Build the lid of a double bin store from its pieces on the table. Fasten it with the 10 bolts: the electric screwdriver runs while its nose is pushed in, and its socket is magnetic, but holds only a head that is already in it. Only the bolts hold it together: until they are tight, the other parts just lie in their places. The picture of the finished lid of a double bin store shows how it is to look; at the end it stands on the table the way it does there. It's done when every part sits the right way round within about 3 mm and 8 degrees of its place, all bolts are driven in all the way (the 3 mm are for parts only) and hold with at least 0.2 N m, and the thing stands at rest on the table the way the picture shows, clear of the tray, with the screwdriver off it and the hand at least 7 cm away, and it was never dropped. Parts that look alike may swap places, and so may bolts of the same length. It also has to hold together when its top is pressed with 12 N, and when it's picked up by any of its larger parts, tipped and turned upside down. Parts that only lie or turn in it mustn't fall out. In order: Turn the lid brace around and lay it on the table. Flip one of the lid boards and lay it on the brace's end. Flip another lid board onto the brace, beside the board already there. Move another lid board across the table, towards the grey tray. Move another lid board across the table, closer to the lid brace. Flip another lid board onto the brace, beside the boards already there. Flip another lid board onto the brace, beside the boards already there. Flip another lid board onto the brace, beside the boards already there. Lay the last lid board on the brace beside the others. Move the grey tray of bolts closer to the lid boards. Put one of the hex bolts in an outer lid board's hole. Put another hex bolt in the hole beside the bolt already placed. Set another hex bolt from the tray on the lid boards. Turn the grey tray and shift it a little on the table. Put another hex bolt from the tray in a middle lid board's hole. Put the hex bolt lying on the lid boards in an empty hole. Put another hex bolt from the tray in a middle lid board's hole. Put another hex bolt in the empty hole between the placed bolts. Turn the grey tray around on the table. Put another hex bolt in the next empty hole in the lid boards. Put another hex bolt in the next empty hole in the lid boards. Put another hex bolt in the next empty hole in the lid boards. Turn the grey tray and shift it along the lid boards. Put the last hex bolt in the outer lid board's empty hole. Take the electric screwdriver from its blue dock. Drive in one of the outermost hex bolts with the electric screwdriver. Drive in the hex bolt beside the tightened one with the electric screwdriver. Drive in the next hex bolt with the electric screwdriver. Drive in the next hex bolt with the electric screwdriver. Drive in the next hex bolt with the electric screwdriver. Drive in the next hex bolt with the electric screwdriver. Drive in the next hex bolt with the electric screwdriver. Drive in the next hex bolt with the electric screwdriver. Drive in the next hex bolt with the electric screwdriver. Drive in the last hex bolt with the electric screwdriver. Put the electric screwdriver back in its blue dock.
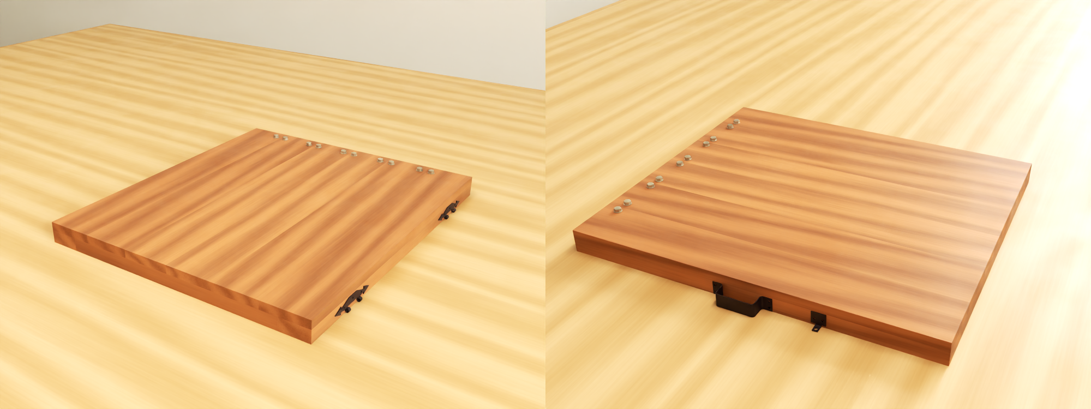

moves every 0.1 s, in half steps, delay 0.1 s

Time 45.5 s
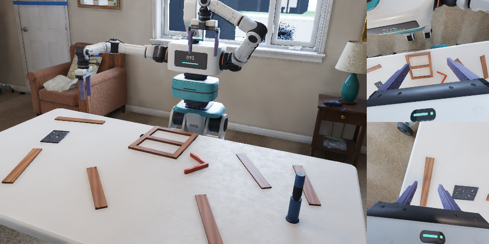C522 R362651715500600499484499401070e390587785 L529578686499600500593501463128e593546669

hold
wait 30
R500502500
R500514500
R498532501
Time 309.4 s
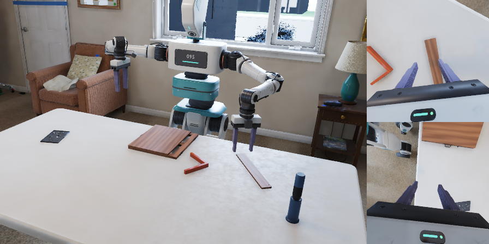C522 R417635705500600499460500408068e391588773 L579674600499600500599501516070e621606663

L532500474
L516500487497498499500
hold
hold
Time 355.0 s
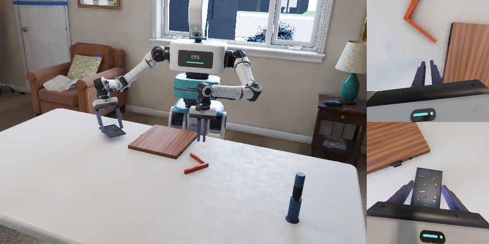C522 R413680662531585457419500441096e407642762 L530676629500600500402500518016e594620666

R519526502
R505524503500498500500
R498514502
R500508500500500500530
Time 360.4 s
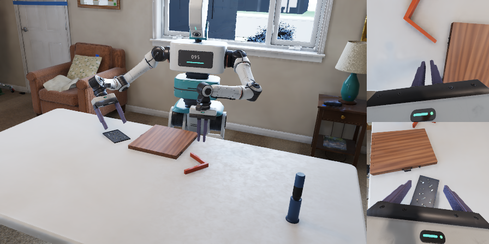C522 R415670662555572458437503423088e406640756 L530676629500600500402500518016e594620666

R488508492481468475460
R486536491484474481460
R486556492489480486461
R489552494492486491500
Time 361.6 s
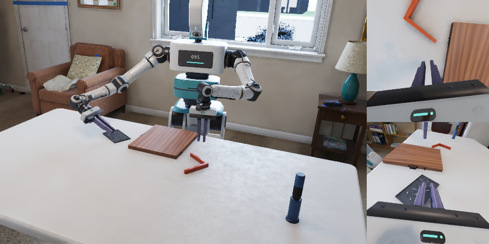C522 R411681659580550467462500407015e408635735 L530676629500600500402500518016e594620666

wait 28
R502502498
R509502494
R520504490
R534510485
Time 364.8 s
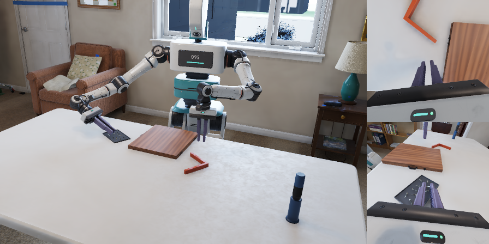C522 R413681658580550467462500407015e409636735 L530676629500600500402500518016e594620666

R543512481
R541512482500502500500
R532510486e518520500
R518514490
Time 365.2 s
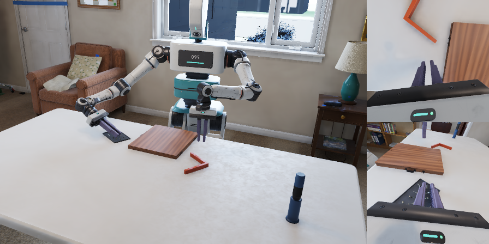C522 R422684654580550467462500408015e413641736 L530675629500600500402500518016e594619666

R507518497
R504514499
R502506500
hold
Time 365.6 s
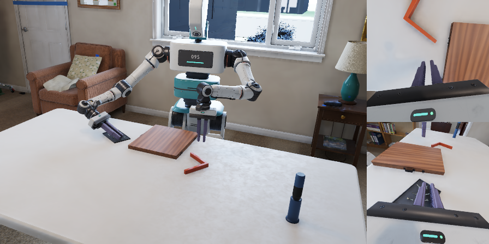C522 R423686653580550467462500408015e414642735 L530676629500600500402500518016e594619666

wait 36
R500500500500500500485
hold
hold
hold
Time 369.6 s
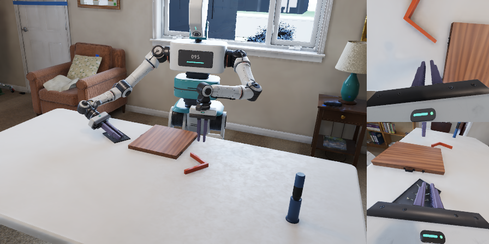C522 R423686653580550467462500408008e414642735 L530676629500600500402500518016e594619666

hold
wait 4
R500492500
R500482502
R507474507503500506500
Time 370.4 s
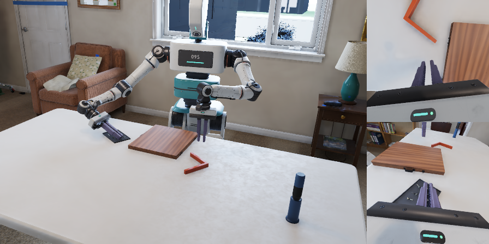C522 R423686653580550467462500408006e414642735 L530676629500600500402500518016e594619666

R518470511507500513500
R535476522510500522500
R548486536514500532500
R557492544516498538500
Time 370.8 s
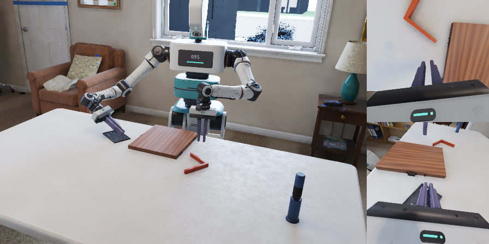C522 R427680656574560469461500408006e412644743 L530676629500600501402500518016e594619666

R569492550519498545500e472484544
R578494554522498551500
R578494554522498551500
R571490551522498549500
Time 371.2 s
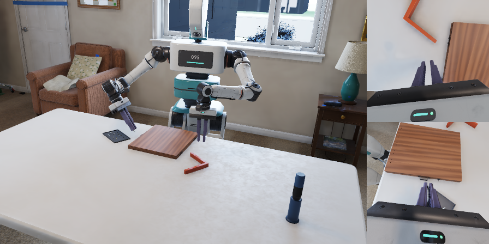C522 R444679668543588482462500408006e407641751 L530676629500600500402500518016e594620665

R569488552522500549500e502478428
R570488554519500545500e504466418
R566488558512500530500e501466435
R567490562e493468465
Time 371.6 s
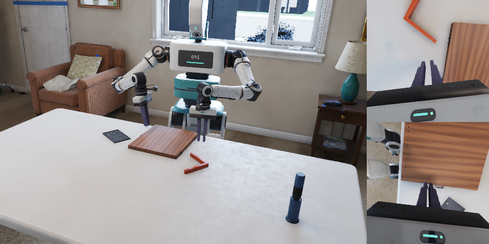C522 R460676680509600495462499408006e408635736 L530676629500600500402500518016e594620666

R563496561500500492500e482472500
R553502553499500484500
R535514534497500486500
R520520517498500492500
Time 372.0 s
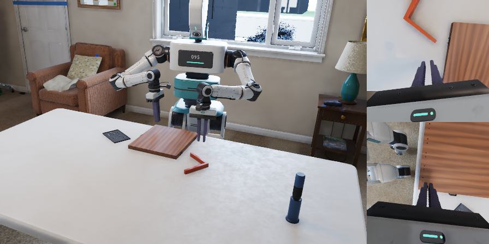C522 R471676691511599495462499408006e405632736 L530676629500600500402500518016e594620666

R507518505
R502514502
R500508500
hold
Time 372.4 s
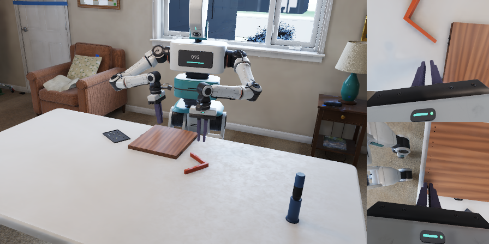C522 R473680694514599494462500408006e405634740 L530676629500600500402500518016e594620666

hold
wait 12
R500504500
R502508500
R502508500
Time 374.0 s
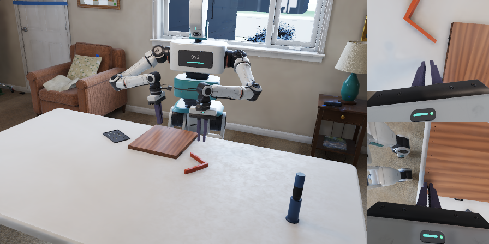C522 R473680693514599494462500408006e405634740 L530676629500600500402500518016e594620666

R502508502
R502508502
R500508500
hold
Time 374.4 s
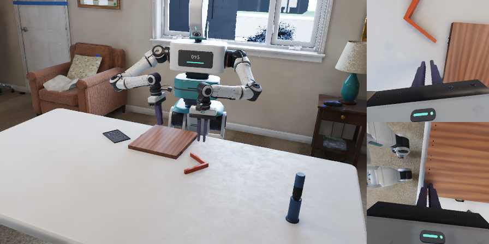C522 R474682694514599494462500408006e405634740 L530675629500600500402500518016e594620666

R498508502
R496508503
R496506503502500502500
R496508503503500507500
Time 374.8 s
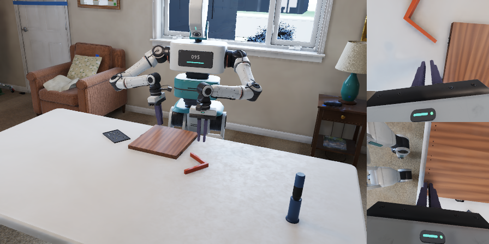C522 R474682694515599493462499408006e405634741 L530676629500600500402500518016e594620666

R496508503507500515500
R496508503510500520500
R498508500511500524500
R498510500512500528500
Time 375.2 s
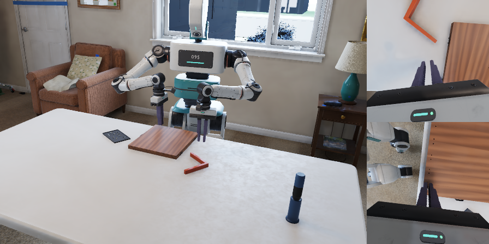C522 R474682693503600498462500408006e409636734 L530676629500600500402500518016e594620666

R500508500514500528500
R500508500514500528500
R500506500511500524500
R500504500509500523500
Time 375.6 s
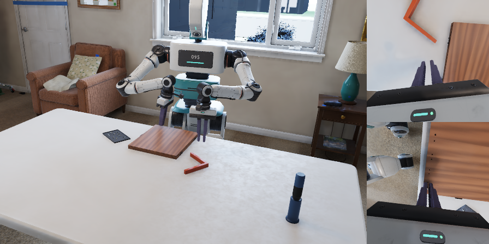C522 R475682693482598508462500407006e419636719 L530676629500600500402500518016e594620666

R500504500505500517500
R500504500504500509500
hold
R498506500
